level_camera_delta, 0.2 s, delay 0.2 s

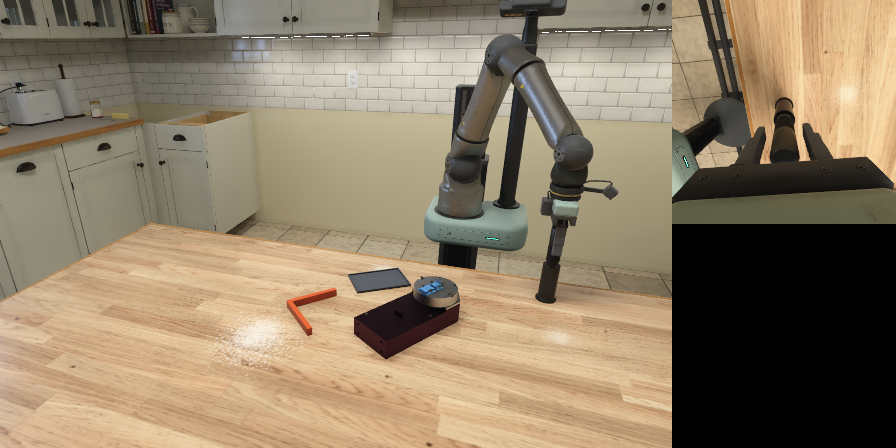R 516 461 958, 0 100 0, -34 0 -94, 52. Base. Camera 608, -1 38 92, 100 2 0

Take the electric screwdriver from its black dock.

R500516500500500500500 B500500500
